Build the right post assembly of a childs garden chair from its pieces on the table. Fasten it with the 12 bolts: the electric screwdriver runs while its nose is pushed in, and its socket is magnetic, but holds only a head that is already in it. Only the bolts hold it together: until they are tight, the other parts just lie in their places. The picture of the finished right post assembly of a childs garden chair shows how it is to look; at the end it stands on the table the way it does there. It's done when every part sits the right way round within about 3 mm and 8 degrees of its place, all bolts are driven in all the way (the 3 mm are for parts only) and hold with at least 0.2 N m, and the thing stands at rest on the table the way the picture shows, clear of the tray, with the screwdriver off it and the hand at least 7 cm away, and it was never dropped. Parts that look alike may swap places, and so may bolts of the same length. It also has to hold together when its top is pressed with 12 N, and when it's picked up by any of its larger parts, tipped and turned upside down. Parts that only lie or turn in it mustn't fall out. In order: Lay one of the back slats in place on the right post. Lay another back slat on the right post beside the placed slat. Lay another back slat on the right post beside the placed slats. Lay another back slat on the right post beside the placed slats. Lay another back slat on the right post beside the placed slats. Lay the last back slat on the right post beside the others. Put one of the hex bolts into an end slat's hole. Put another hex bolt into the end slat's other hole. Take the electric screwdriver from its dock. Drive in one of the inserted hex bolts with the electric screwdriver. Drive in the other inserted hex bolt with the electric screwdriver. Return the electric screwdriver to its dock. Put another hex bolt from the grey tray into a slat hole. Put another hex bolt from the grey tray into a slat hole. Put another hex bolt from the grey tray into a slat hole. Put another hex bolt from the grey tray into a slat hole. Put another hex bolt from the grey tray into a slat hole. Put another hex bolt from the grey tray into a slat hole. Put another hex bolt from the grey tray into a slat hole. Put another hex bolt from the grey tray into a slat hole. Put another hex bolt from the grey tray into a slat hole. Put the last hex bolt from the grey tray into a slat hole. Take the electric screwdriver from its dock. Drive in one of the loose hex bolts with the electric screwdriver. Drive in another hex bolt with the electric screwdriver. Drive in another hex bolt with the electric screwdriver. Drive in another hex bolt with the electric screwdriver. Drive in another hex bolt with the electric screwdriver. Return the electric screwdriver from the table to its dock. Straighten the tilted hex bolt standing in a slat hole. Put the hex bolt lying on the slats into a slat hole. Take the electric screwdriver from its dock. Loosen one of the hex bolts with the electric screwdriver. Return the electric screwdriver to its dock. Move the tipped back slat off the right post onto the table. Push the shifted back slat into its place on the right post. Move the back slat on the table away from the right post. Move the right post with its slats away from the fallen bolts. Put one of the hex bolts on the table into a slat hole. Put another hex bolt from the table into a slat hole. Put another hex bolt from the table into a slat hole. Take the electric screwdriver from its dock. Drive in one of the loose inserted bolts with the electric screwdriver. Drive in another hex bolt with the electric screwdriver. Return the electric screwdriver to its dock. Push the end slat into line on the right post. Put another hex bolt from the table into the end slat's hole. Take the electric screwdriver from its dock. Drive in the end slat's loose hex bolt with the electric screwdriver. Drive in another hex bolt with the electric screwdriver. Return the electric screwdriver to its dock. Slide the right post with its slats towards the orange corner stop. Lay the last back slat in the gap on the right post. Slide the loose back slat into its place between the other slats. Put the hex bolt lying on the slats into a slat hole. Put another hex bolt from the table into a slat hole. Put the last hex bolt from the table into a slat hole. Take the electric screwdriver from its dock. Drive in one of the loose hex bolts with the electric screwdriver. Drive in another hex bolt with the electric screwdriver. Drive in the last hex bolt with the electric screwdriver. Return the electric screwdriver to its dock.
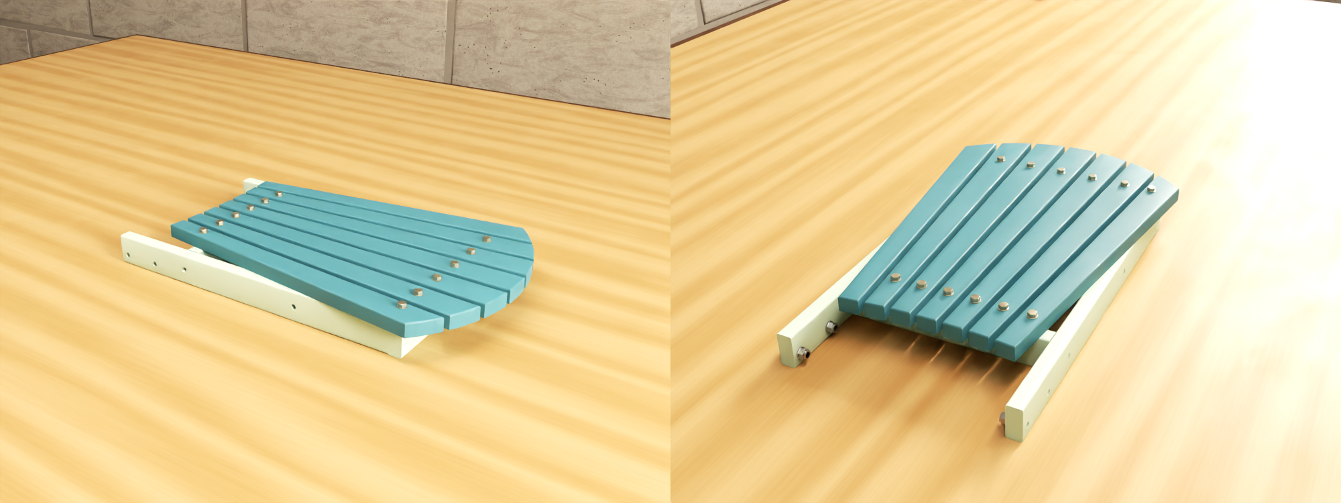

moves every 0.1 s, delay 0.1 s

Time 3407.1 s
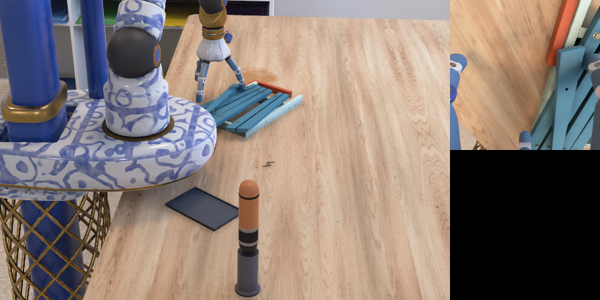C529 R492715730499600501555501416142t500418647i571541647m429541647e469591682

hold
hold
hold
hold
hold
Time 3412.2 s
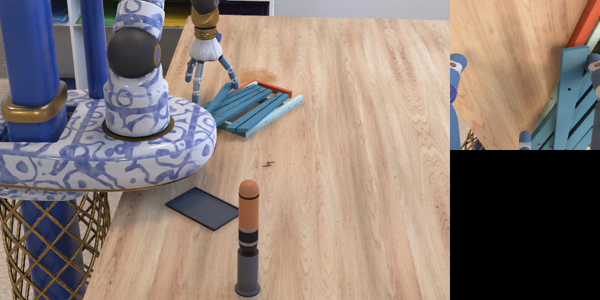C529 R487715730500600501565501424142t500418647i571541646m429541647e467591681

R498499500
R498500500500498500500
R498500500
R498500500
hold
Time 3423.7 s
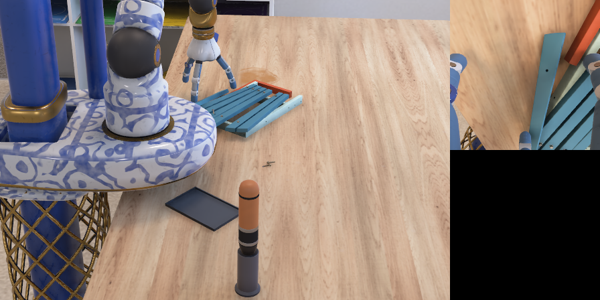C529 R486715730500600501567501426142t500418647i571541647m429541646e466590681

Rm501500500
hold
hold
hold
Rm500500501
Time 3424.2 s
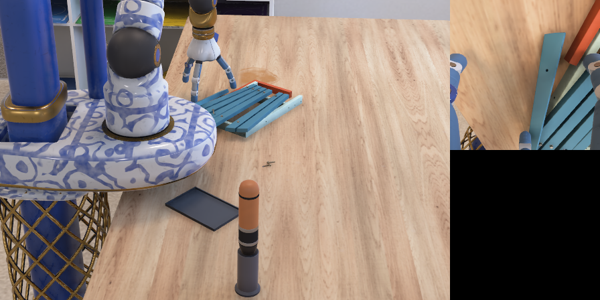C529 R486715730500600501567500426142t500418647i571541647m429541646e466590681

hold
hold
hold
hold
hold
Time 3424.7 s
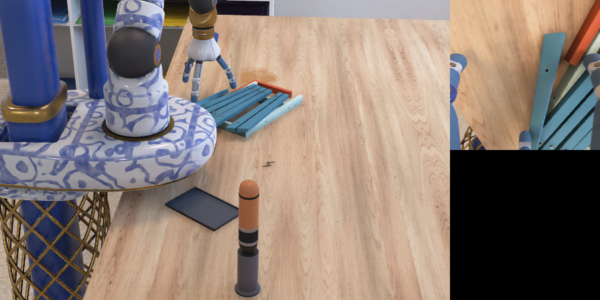C529 R486715730500600501567500426142t500418647i571541647m429541647e466590681

Rm500500499
hold
Rm500501499
hold
hold
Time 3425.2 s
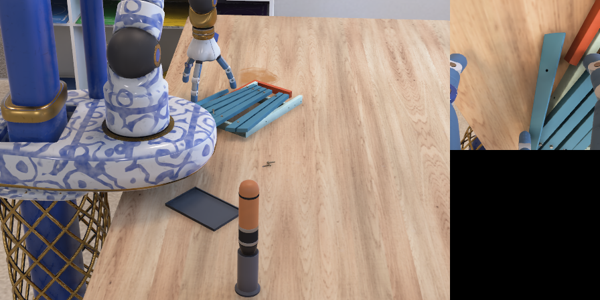C529 R486715730500600501567500426142t500418647i571541647m429541646e466590681

hold
hold
hold
Rm500500501
hold
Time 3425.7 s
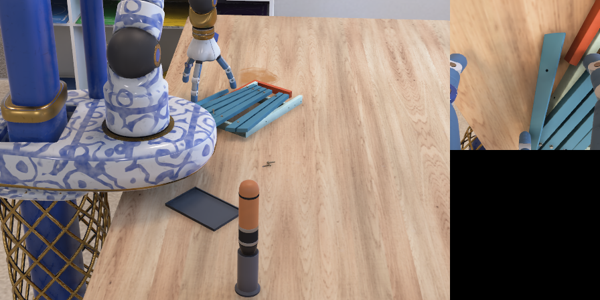C529 R486715730500600501567501426142t500418647i571541647m429541646e466590681

hold
hold
hold
hold
hold
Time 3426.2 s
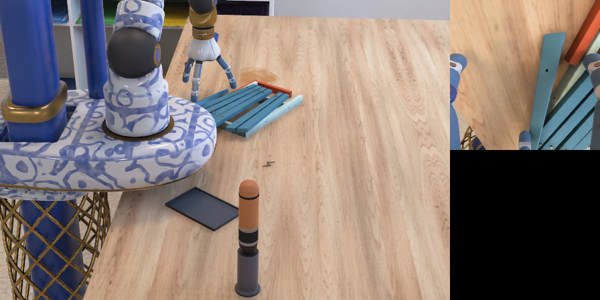C529 R486715730500600501567500426142t500418647i571541647m429541647e466590681

Rm501501499
hold
hold
hold
hold
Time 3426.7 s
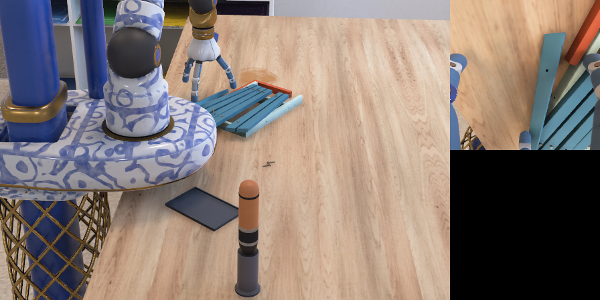C529 R486715730500600501567500426142t500418647i571541647m429541646e466590681

hold
hold
Rm500501500
hold
hold
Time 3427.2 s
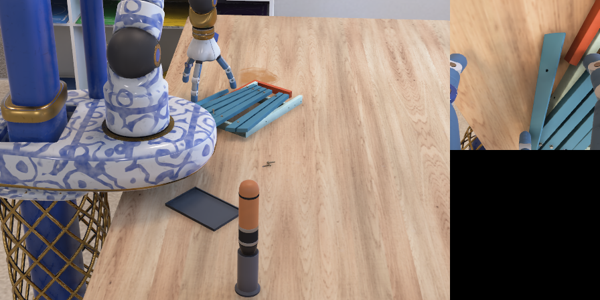C529 R486715730500600501567501426142t500418647i571541647m429541646e466590681

hold
hold
hold
hold
Rm500500501
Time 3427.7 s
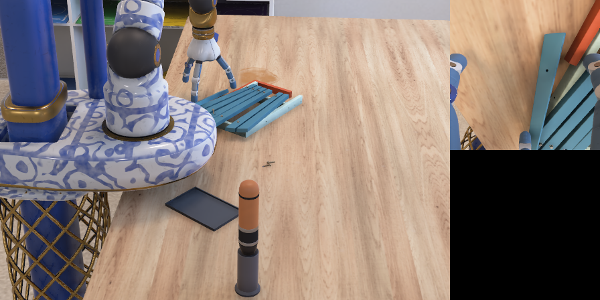C529 R486715730500600501567501426142t500418647i571541647m429541646e466590681

hold
hold
hold
hold
hold
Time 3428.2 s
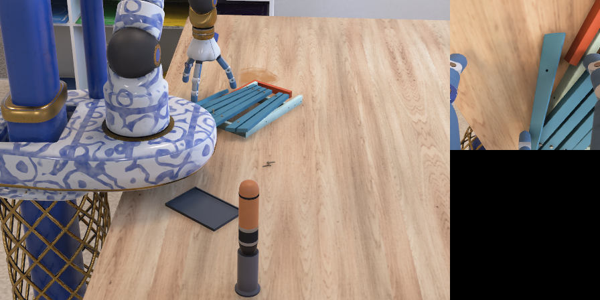C529 R486715730500600501567500426142t500418647i571541647m429541647e466590681

Rm500501499
hold
hold
hold
hold
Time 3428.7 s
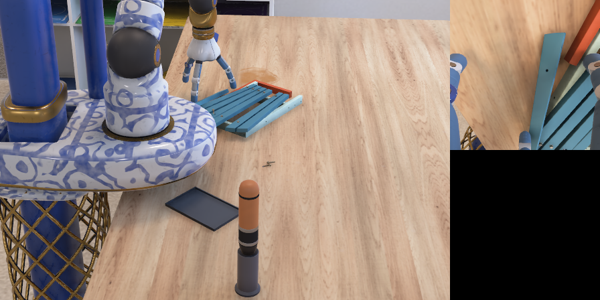C529 R486715730500600501567500426142t500418647i571541647m429541647e466590681

hold
hold
hold
hold
hold
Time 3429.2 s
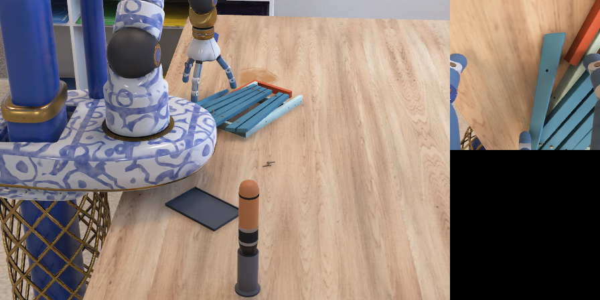C529 R486715730500600501567501426142t500418647i571541647m429541646e466590681

hold
hold
hold
hold
R500498499
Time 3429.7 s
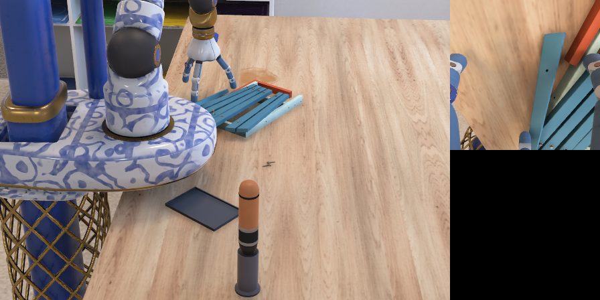C529 R486715730500600501567501426142t500418647i571541647m429541646e466590681

R500494499
R500487500
R500479500
R500473498
R500469493m500499500
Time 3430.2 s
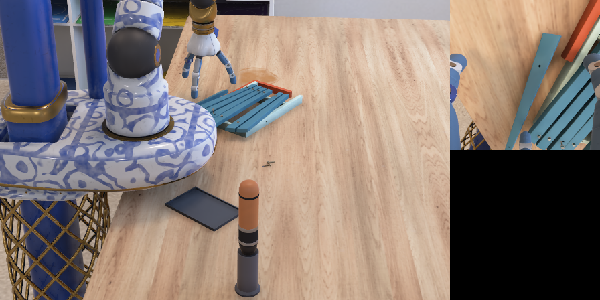C529 R486709730500600501567501426142t500418647i571541647m429542646e465586677

R501470487
R501477478
R501485473
R501490472
R501492475
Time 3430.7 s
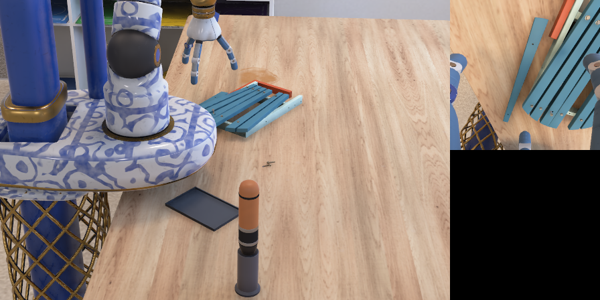C529 R487697721500600501567501426142t500418647i571541647m429541646e464578667

R501494479
R501496484
R501498492
hold
hold
